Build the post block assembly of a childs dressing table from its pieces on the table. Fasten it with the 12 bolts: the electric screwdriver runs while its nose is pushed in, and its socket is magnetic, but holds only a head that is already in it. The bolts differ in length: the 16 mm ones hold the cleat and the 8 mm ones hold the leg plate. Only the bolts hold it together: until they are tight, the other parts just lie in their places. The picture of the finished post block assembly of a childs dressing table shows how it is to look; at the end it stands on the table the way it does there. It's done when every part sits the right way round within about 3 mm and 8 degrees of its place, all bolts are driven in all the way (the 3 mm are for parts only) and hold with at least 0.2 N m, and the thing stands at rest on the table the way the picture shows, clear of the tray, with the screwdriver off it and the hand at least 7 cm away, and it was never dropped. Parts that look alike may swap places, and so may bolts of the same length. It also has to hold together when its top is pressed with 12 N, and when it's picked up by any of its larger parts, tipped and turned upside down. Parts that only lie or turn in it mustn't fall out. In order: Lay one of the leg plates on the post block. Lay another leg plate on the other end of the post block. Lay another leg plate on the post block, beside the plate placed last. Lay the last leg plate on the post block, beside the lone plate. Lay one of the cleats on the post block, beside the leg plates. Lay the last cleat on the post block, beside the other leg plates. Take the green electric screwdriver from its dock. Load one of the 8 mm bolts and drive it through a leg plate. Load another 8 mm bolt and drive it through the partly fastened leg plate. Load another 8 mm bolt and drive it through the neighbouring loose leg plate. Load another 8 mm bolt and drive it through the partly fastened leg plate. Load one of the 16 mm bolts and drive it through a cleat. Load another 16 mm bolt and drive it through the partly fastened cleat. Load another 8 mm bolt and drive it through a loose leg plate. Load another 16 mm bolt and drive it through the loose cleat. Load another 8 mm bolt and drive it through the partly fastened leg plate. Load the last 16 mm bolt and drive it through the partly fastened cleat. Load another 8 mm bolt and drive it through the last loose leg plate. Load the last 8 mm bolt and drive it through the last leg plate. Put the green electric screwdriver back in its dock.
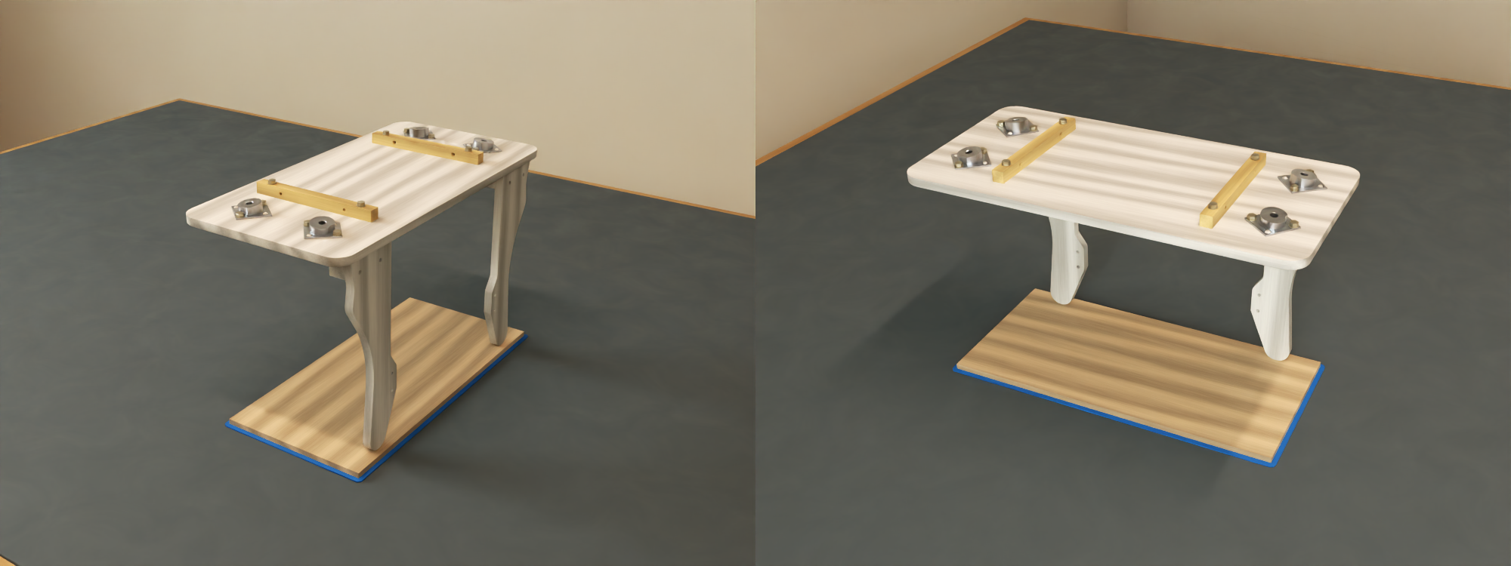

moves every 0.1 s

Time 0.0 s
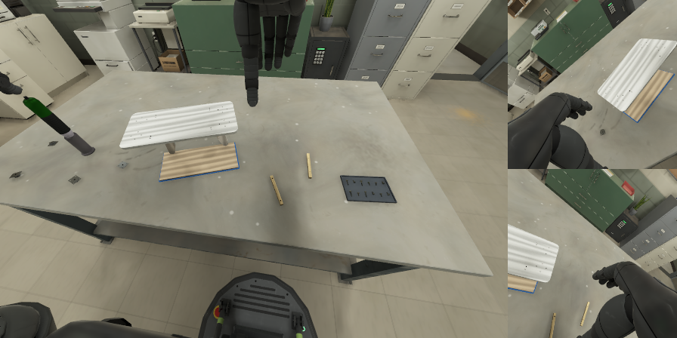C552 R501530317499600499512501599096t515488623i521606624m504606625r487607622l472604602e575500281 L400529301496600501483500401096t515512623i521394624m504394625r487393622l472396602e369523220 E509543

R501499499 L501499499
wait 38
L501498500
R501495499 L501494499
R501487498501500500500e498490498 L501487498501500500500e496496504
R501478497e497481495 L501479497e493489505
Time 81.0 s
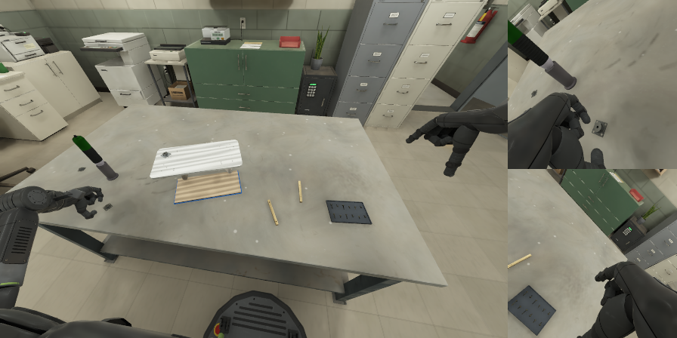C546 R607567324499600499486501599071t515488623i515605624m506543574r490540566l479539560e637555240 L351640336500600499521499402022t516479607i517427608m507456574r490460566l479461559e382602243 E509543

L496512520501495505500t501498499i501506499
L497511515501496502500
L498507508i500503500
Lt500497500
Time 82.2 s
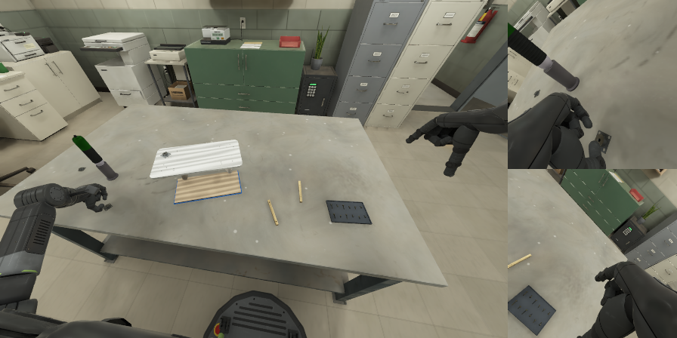C546 R607567324499600499486501599071t515488623i515605624m506543574r490540566l479539560e637555240 L349644342496600500526501404011t517472606i517434608m507456573r490460565l479461559e383603248 E509543

Ll500500501
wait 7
L500502500500502500500
L499506500500504500500
L499510499500506500500
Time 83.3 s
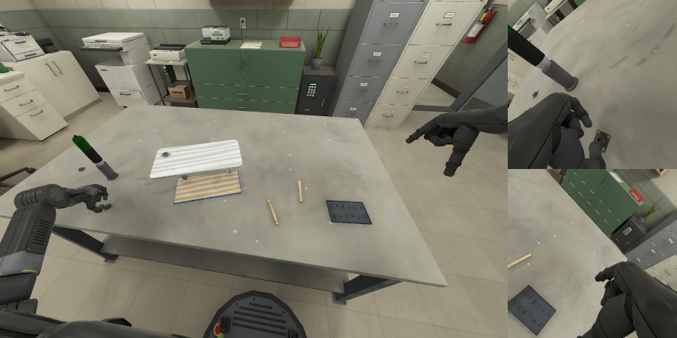C546 R607567324499600499486501599071t515488623i515605624m506543574r490540566l479539560e637555240 L349646342496600500524501403012t517472606i517433608m507456574r490460566l478461559e383603248 E509543

L498511499500507500500
L499509499500505500500
L500506500500503500500
L501504500
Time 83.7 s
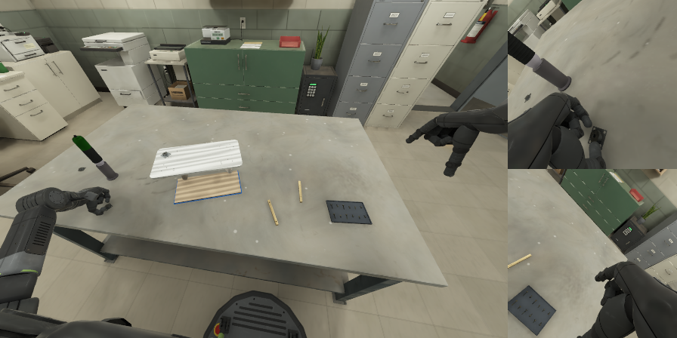C546 R607567324499600499486501599071t515488623i515605624m506543574r490540566l479539560e637555240 L348650342496600500517500401012t517472606i517433608m507456574r490460566l478461559e383603249 E509543

L501503500
hold
L500500500
hold
hold
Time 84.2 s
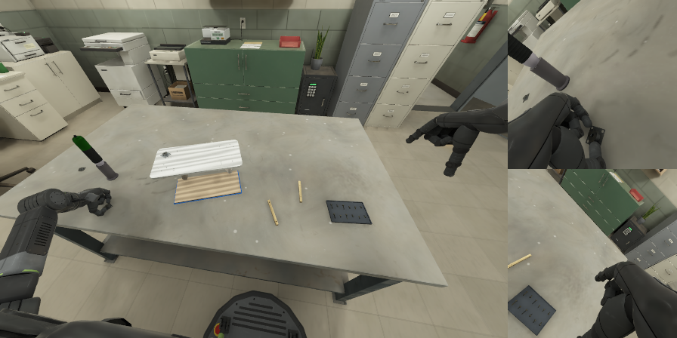C546 R607567324499600499486501599071t515488623i515605624m506543574r490540566l479539560e637555240 L348651342496600500517501401012t517472606i517433608m507456574r490460566l478461559e384603249 E509543

hold
Lt500498500i500502500
Lt501495500i501505500
Li501505500
Lt500497500i500505500
Lt500503500i501505500
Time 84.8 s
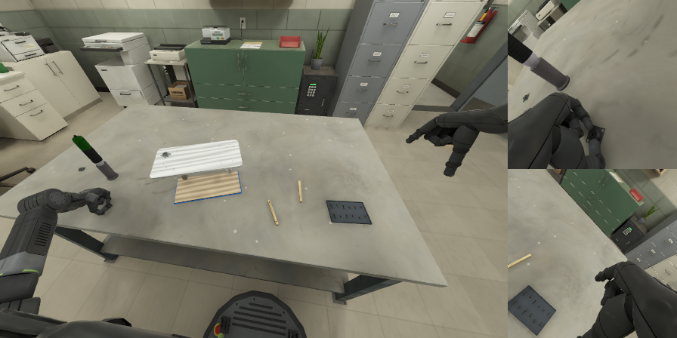C546 R607567324499600499486501599071t515488623i515605624m506543574r490540566l479539560e637555240 L348651342496600500517501401006t518469607i518438608m507456574r490460566l478461559e384603249 E509543

Lt500501499i500502499
Lt500497498i500503498m500500498r500499498l501500498
Lt500494497i500503497m500500497r500500497
Lm500500497l501499497
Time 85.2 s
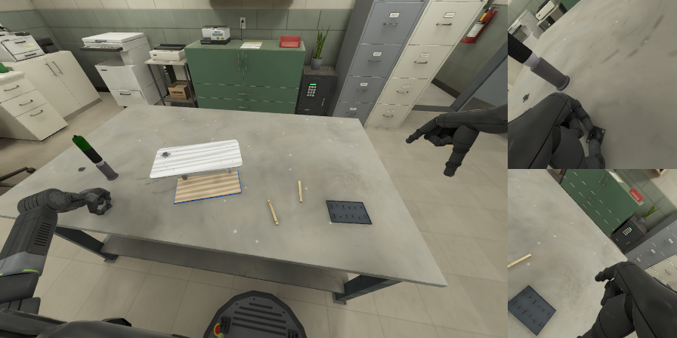C546 R607567324499600499486501599071t515488623i515605624m506543574r490540566l479539560e637555240 L348651342496600500517500401006t517469606i518440607m507456572r490459564l479461558e384603249 E509543

Lt501495498i501505498m500500497r500500497
Lm500500497r500500497l500500498
Lm500500497l500500498
Li501506498m500500497r500499497l500500498
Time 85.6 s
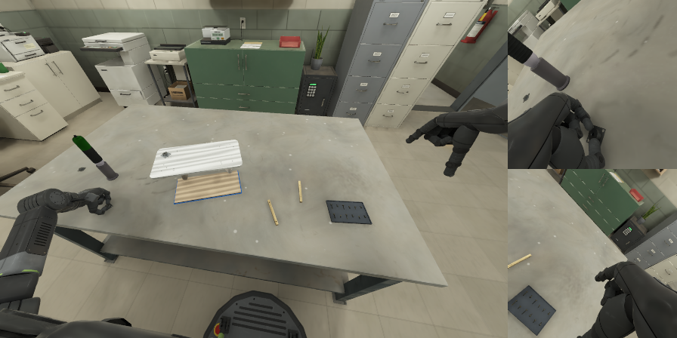C546 R607567324499600499486501599071t515488623i515605624m506543574r490540566l479539560e637555240 L348650342496600500517501401005t518468606i518439607m507456568r490460561l479460555e384603249 E509543

Lm500500497r500499497l500499498
Lm500500497l500499498
Lm500500497r500499498l500499498
Lm500499498r500499498l500499498
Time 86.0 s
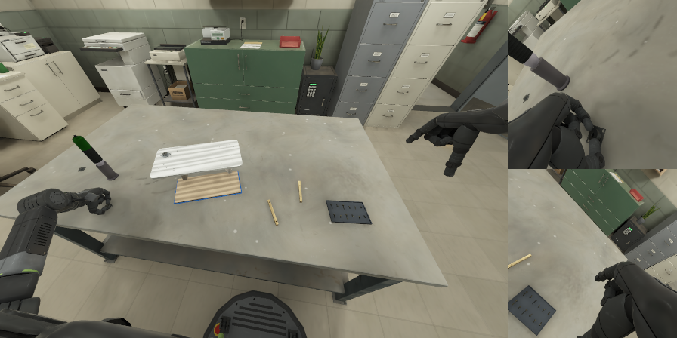C546 R607567324499600499486501599071t515488623i515605624m506543574r490540566l479539560e637555240 L348650342496600500517501401005t518468606i518440608m507456564r490459558l478459552e384603249 E509543

hold
Lm500499499r500499499
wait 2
L501498501
L501495501
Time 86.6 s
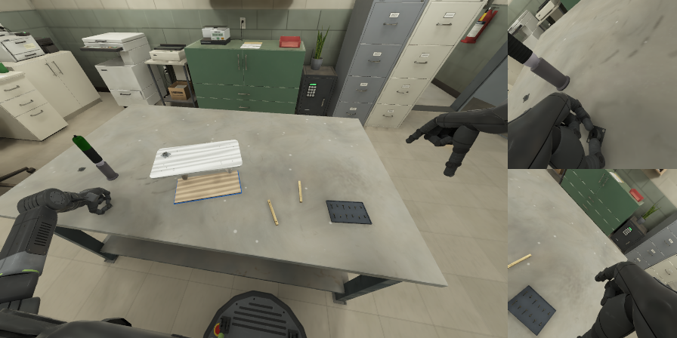C546 R607567324499600499486501599071t515488623i515605624m506543574r490540566l479539560e637555240 L349650342496600500517500401006t518468606i518440608m507455563r490457556l478458551e384603249 E509543

L502487501t500495497
L502478501500501501500
L505470501500504501500
L509463503500507500500
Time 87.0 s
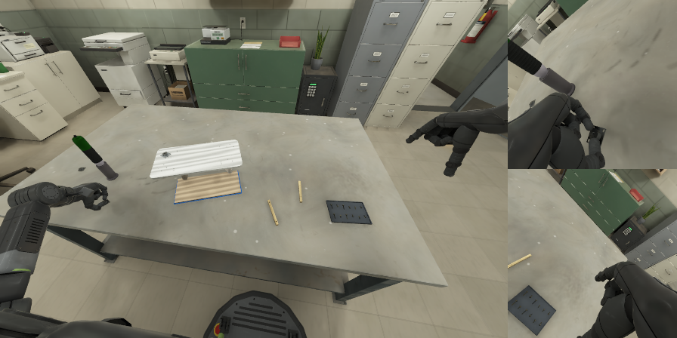C546 R607567324499600499486501599071t515488623i515605624m506543574r490540566l479539560e637555240 L350642342495600500514501401005t518468606i518439608m507455563r490457556l478458551e382601248 E509543

L514459504500510499500
L517455506500512500500
L520454506500513500500
L521452506500513500500
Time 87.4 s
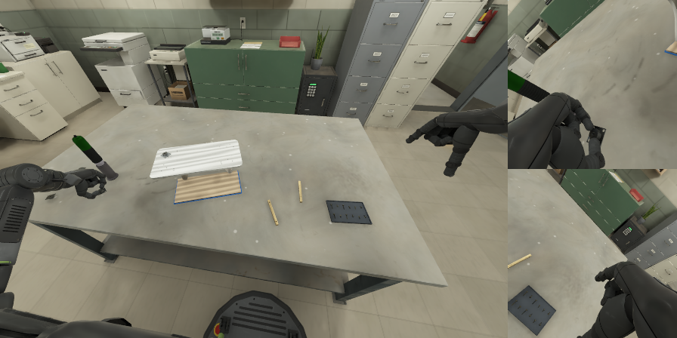C546 R607567324499600499486501599071t515488623i515605624m506543574r490540566l479539560e637555240 L356624345495600501498501400005t518468606i518439608m507455563r490457556l478458551e378595250 E509543

L520453506500514500500
L519453507500514499500
L520453507500514499500
L520454506500513500500
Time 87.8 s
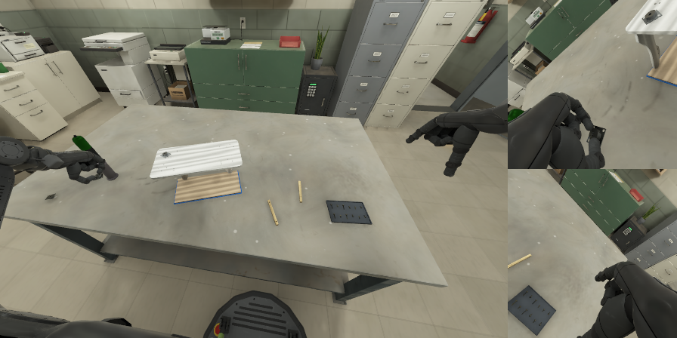C546 R607567324499600499486501599071t515488623i515605624m506543574r490540566l479539560e637555240 L364606347496600502479501402005t518468606i518439608m507455563r490457556l478458551e374587254 E509543

L521454505500514500500
L521454505500514500500
L523457506500514499500t499496498
L526462508500513499500
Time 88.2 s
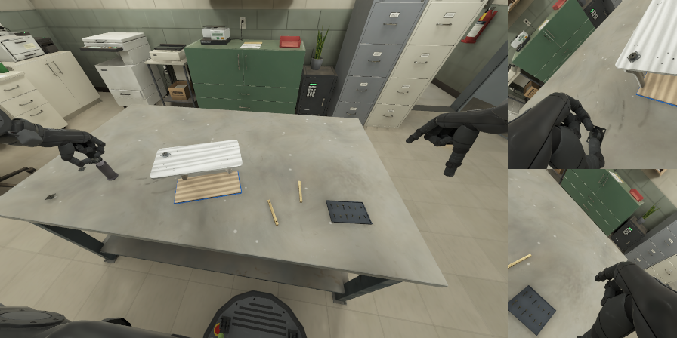C546 R607567324499600499486501599071t515488623i515605624m506543574r490540566l479539560e637555240 L372589350496600503461501408005t518468606i518439608m507455563r490457556l478458551e371576260 E509543

L532472509500513499500
L538482511500513500500
L543491513500514500500
L547495515500514500500
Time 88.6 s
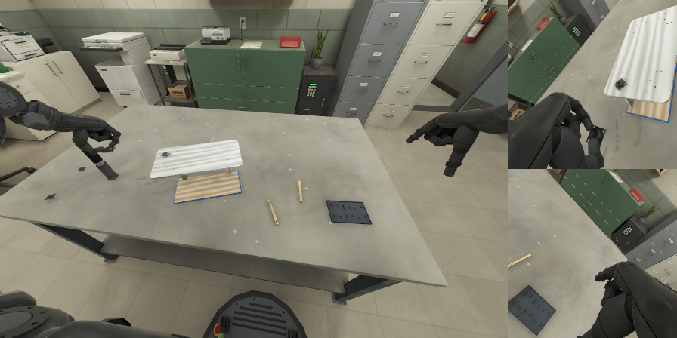C546 R607567324499600499486501599071t515488623i515605624m506543574r490540566l479539560e637555240 L387583354496600503445500417005t517467606i518439608m507455563r490457556l478458551e371569267 E509543

L548498515500514499500
L548499515500514499500
L548499514500514499500
L548499514501513500500
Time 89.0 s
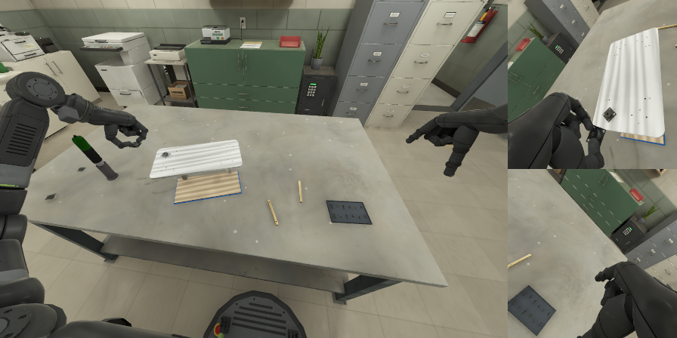C546 R607567324499600499486501599071t515488623i515605624m506543574r490540566l479539560e637555240 L406583360498600503430500429005t517467606i518439608m507455563r490457556l478458551e378573279 E509543

L548499514501513500500
L548499513501513500500
L549499514500514499500
L548499514500514499500t501497498
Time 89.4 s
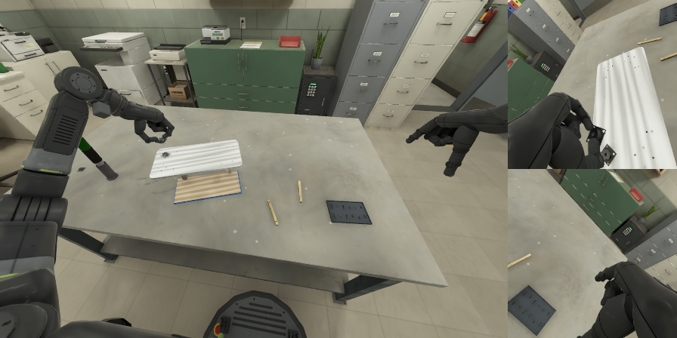C546 R607567324499600499486501599071t515488623i515605624m506543574r490540566l479539560e637555240 L424583366498600504418501443005t517467606i518439608m507455563r490457556l478458551e387576291 E509543

L549499514500514500500
L548499514501513500500
L548501514501513500500
L547503514500513500500
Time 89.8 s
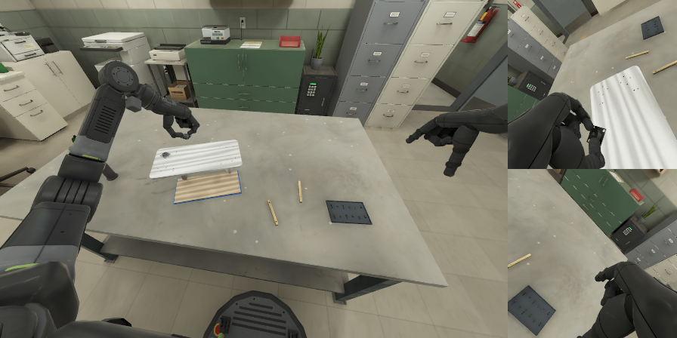C546 R607567324499600499486501599071t515488623i515605624m506543574r490540566l479539560e636555240 L443584372499600504409500459005t518468606i518440608m507455563r490457556l478458551e399576302 E509543

L546506513500514500500
L545509512501514500500
L545513512501513499500
L544515512500513499500
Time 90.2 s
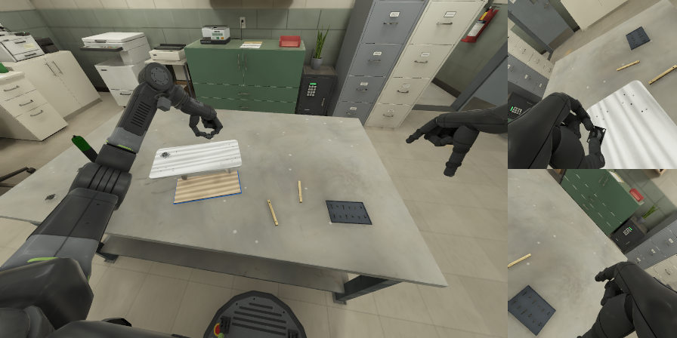C546 R607567324499600499486501599071t515488623i515605624m506543574r490540566l479539560e636555240 L461588378500600504403501476005t518468606i518440608m507455563r490457556l478458551e413575310 E509543

L540518511500512500500
L534520510501511500500
L524521507501508500500t499497498
L515521504501505500500
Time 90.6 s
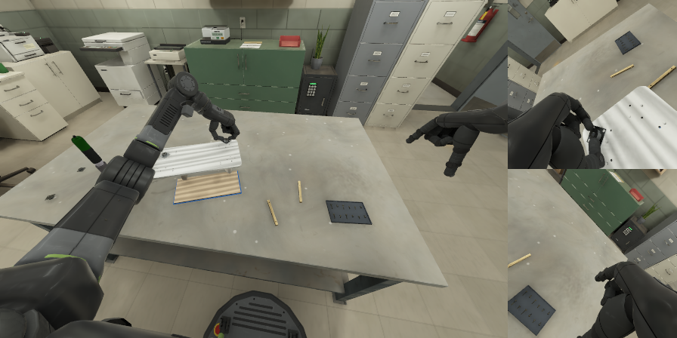C546 R607567324499600499486501599071t515488623i515605624m506543574r490540566l479539560e636554240 L474596381500600504401500490005t518468606i518440608m507455563r490457556l478458551e424575315 E509543

L507517501
L502513500500501499500i501507496
L499507499
L499502499500500500500
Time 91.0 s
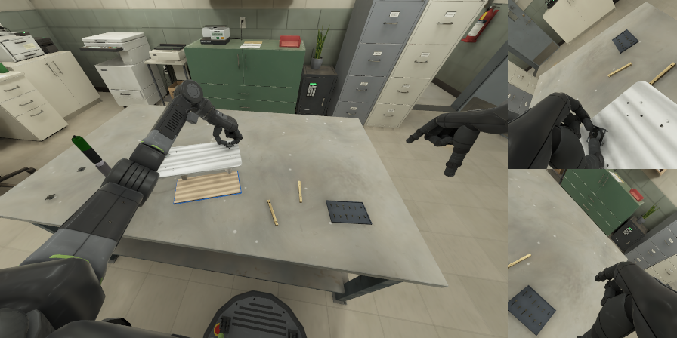C546 R607567324499600499486501599071t515488623i515605624m506543574r490540566l479539560e636554240 L475601382501600504400501491005t518468606i518440608m507455563r490457556l478458551e426577315 E509543

hold
hold
hold
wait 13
L499500497
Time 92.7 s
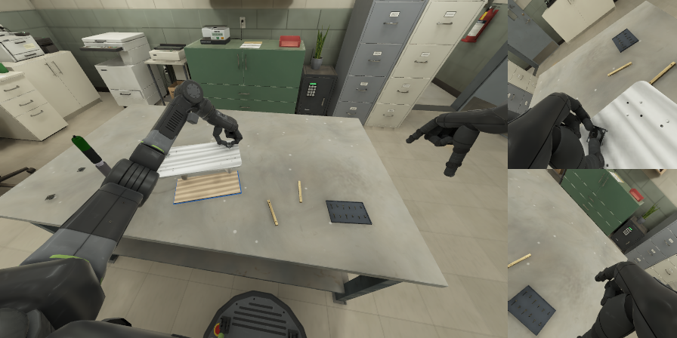C546 R607567324499600499486501599071t515488623i515605624m506543574r490540566l479539560e636554240 L475601382500600504400500491005t518468606i518440608m507455563r490457556l478458551e426577315 E509543

L500501496
hold
L499501499500499500500
Lt500497499
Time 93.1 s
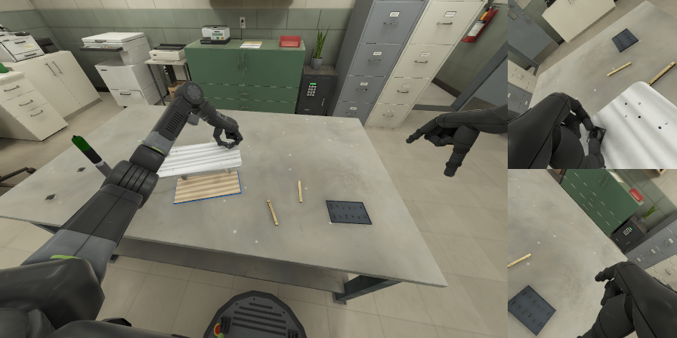C546 R607567324499600499486501599071t515488623i515605624m506543574r490540566l479539560e636554240 L475602381500600504400500490005t518468606i518440608m507455563r490457556l478458551e426578314 E509543

L499501500
hold
L499500499t500496498
L499500499
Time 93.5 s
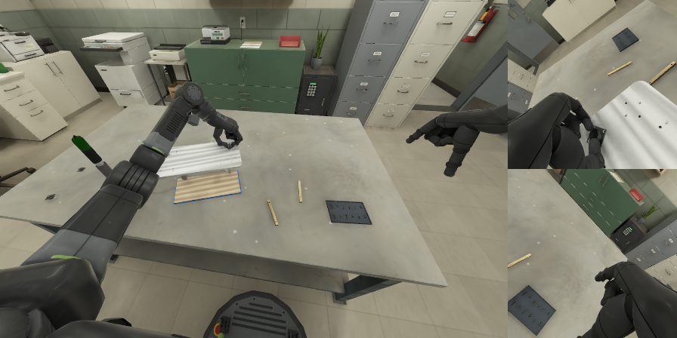C546 R607567324499600499486501599071t515488623i515605624m506543574r490540566l479539560e636554240 L475602381500600504400500490005t518468607i518440608m507455563r490457556l478458551e426578314 E509543

L499501499
L499499499
hold
hold
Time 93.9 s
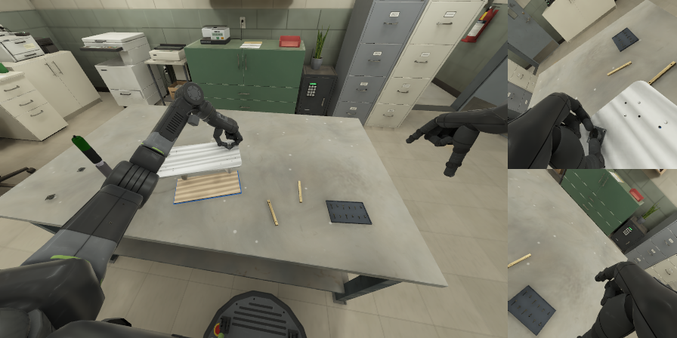C546 R607567324499600499486501599071t515488623i515605624m506543574r490540566l479539560e636555240 L475602381500600504400500490005t518468607i518440608m507455563r490457556l478458551e426578314 E509543

hold
Li501506497
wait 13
Lt500497498i501504498
Lt500499499i500501499
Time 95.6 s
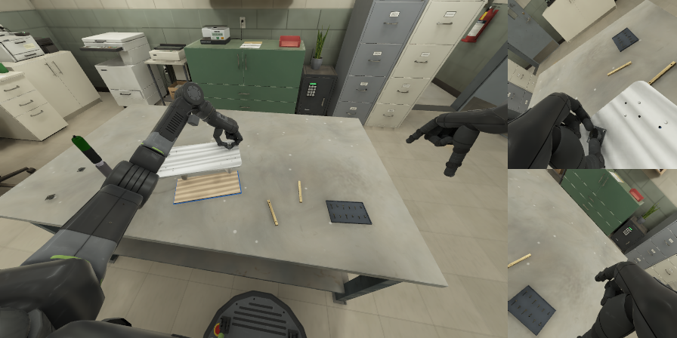C546 R607567324499600499486501599071t515488623i515605624m506543574r490540566l479539560e636554240 L475602381500600504400500490005t518468607i518440608m507455563r490457556l478458551e426578314 E509543

Lt500501500i500499500
Lt500502500i500498500
Lt500503500
Lt500502500
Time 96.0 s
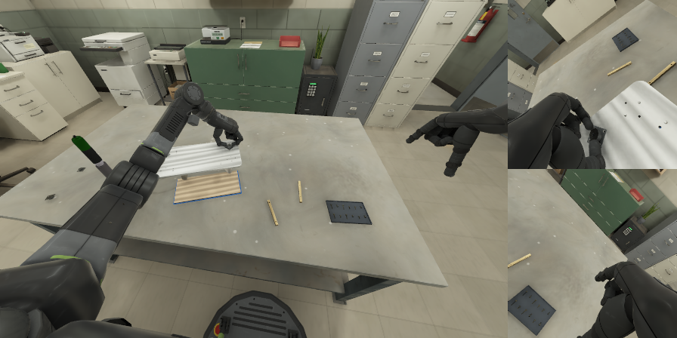C546 R607567324499600499486501599071t515488623i515605624m506543574r490540566l479539560e636554240 L475602381500600504400500490009t518470607i518438608m507455563r490457556l478458551e426578314 E509543

Lt500499500i500499500m500501505r500501504l500501501
L499498499m500501506l501502505
L499496499t500499500m500500506r500503504l500501504
L499494499m499500506r500501505l500501503
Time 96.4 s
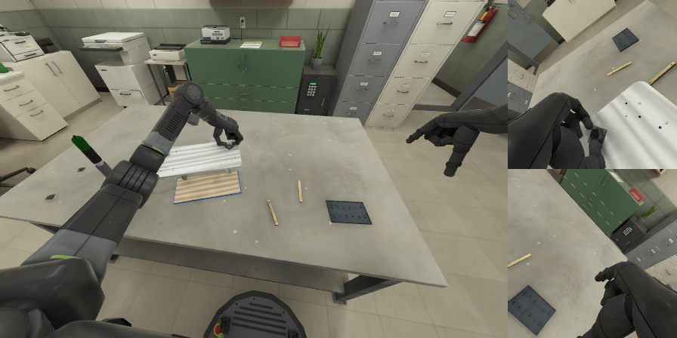C546 R607567324499600499486501599071t515488623i515605624m506543574r490540566l479539560e636554240 L475601381500600504400500490008t518469607i518437608m507456569r490460561l478460555e426578314 E509543

L499493499t499503500i499496500m499501505r500501505l500500502
L499492499t499506501i499493500m500501504r500499503
L499490499t499506500m500500502r500500502l500500502
L499485499
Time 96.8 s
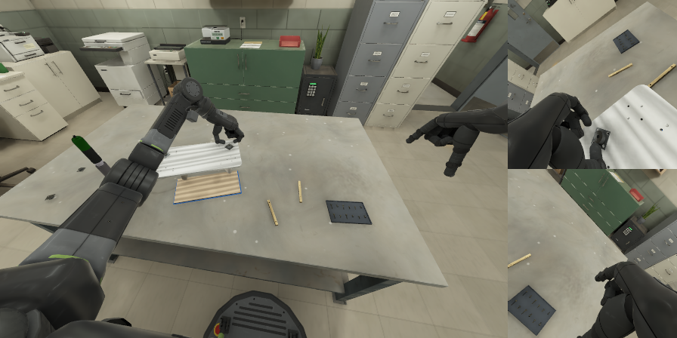C546 R607567324499600499486501599071t515488623i515605624m506543574r490540566l479539560e636554240 L475598381500600504400500490016t517475607i517431608m506457574r490460565l478460557e426577315 E509543

L499482499t500501499l500500502
L499487499
Ll501501501
Ll501501501
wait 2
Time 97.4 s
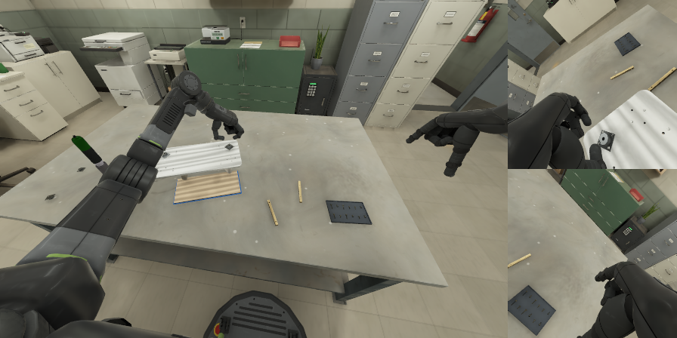C546 R607567324499600499486501599071t515488623i515605624m506543574r490540566l479539560e636554240 L475595381500600504400500490017t517475606i517430608m506456574r490460566l479461560e426575315 E509543

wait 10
Lt500498500i500503500
L499501499t501495500i501505500
L499503499i501505500
L499505499i500505500
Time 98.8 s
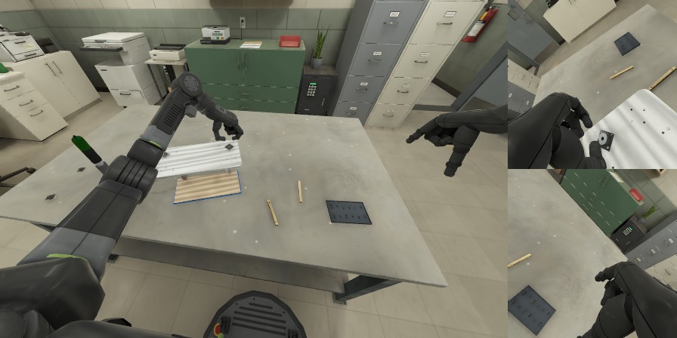C546 R607567324499600499486501599071t515488623i515605624m506543574r490540566l479539560e636554240 L476596381500600504400500490010t518471606i518435608m506456574r490460566l479461560e426575315 E509543

L499505499i500505500
L500505499t500499500i501505500
L500505499t500498500i501506500
L500506499t500496500i501506500
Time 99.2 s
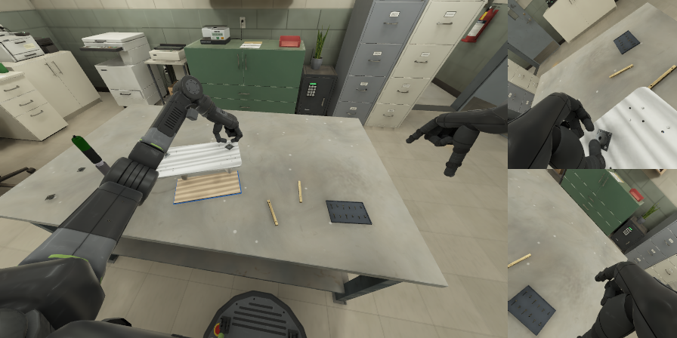C546 R607567324499600499486501599071t515488623i515605624m506543574r490540566l479539560e636554240 L476598381500600504400500490005t518469606i519442608m506456574r490460566l479461560e426576315 E509543

L499506499t500496500i500506500
L499506499t500496500i500506499
L499504499t500497500
L499503499t500497500
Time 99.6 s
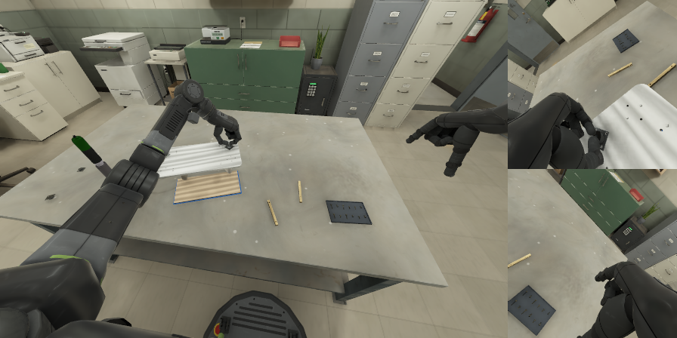C546 R607567324499600499486501599071t515488623i515605624m506543574r490540566l479539560e636554240 L476600381500600504400500490000t518464606i519448608m506457574r490460566l479461560e426577314 E509543

L499502499t500497500
L499502499t500496500i500501500
L499502499t500496500
L498502499t500495500
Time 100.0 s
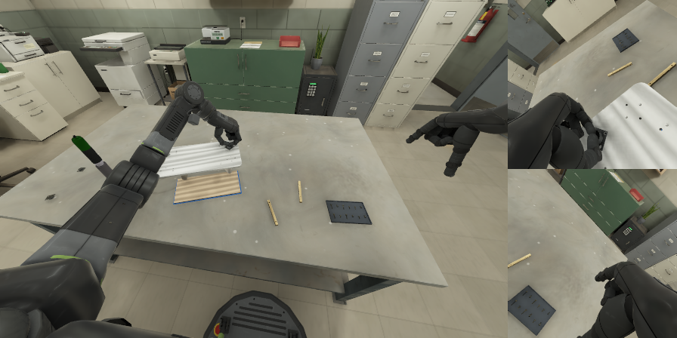C546 R607567324499600499486501599071t515488623i515605624m506543574r490540566l479539560e636555240 L476601381500600504400500490000t518460607i519448608m506457574r490460566l479461560e426578314 E509543

L498503499t500499499
L499504499t500497498i501504498m500500498r500499498l500499498
L499499499i501505498m500500497r500500497l500500497
Lm500500497r500500497l501500497
Lm500500497r500500497l501500498
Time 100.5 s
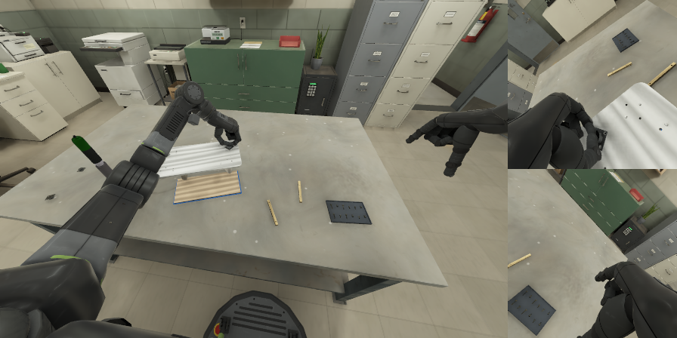C546 R607567324499600499486501599071t515488623i515605624m506543574r490540566l479539560e636555240 L476601381500600504400500490000t517460606i519449608m506456571r490460563l479461557e426578314 E509543

Lm500500497r500500497l501499498
Lt501496498m500500497r500500497l500500498
Lm500500497r500500497l500500498
Lm500500497r500499498l500499498
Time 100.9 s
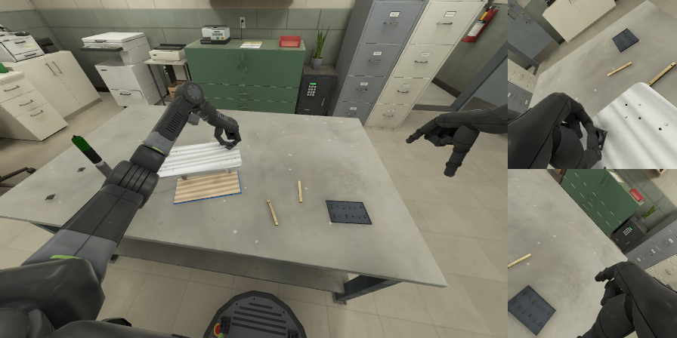C546 R607567324499600499486501599071t515488623i515605624m506543574r490540566l479539560e636554240 L476601381500600504400500490000t518460606i519449608m506456567r490460560l479461554e426578314 E509543

Lt501493496i501506496m500499498l500499499
L499498500t502487492i503512492r499498499
L499496500t502486491i503512491r499499500
L499492499t501493495i501504495m500500502r500500502l500500502
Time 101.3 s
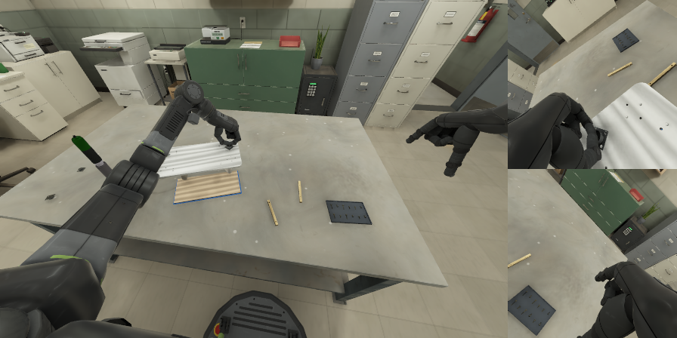C546 R607567324499600499486501599071t515488623i515605624m506543574r490540566l479539560e636554240 L476601381500600504400500490000t518460606i519450607m506455565r490458559l479460553e426578314 E509543

L498489499t500498498i500499499m500503505r500500504l500500503
L498486499t500508501i499489501m500501504r500501503l500501503
L498486500t500513502i498484501m500500503r500500502
L498488499t500513500i498485501m500500502r500500502l500500502
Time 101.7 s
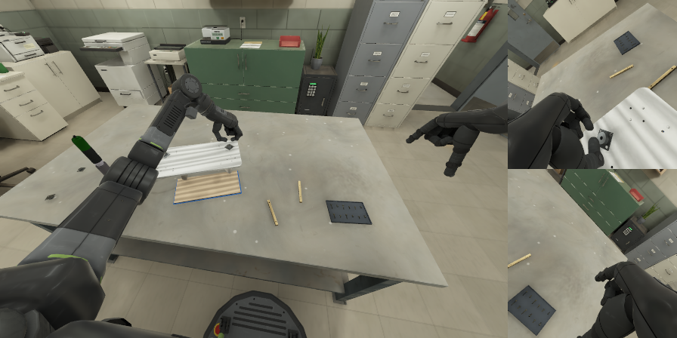C546 R607567324499600499486501599071t515488623i515605624m506543574r490540566l479539560e636554240 L475596381500600504400500490007t518469607i518436607m506457570r490459562l478460557e426576315 E509543

L499492499t499510500m500500502r500500502l500500502
L499495499m500499504r500500502
Li500499500m500499503r500500502l500500501
Ll501500501
Lr500501501
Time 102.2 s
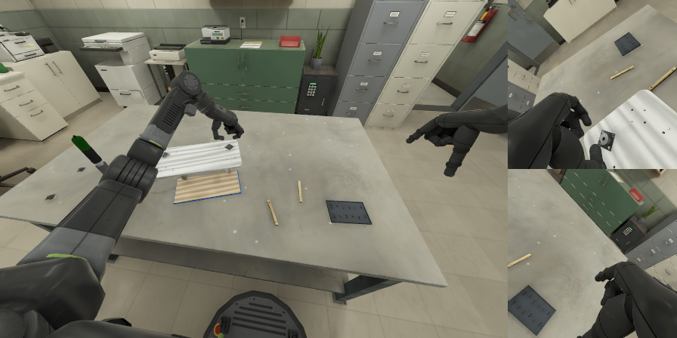C546 R607567324499600499486501599071t515488623i515605624m506543574r490540566l479539560e636554240 L475595381500600504400500490017t517476606i517431608m506456574r490460566l479460559e426575315 E509543

Lr500501501
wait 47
B500502500
B500506500
B500512500
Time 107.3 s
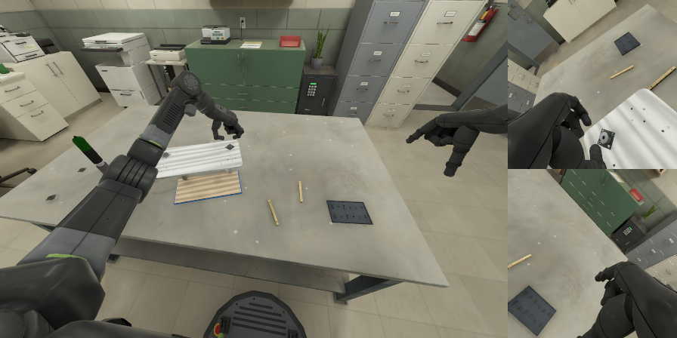C546 R607567324499600499486501599071t515488623i515605624m506543574r490540566l479539560e636554240 L475595381500600504400500490017t517476606i517431608m506456574r490460566l479460559e426575315 E508543

B500520500
B500527500
B500533500
B500539500
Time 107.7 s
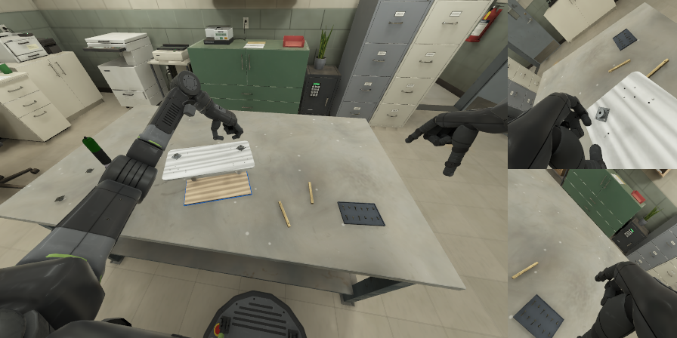C546 R606567324499600499486501599071t515488623i515605624m506543574r490540566l479539560e638554240 L475595381500600504400500490017t517476606i517431608m506456574r490460566l479460559e428575315 E508543

B500545500
B500550500
B500555500
B500559500
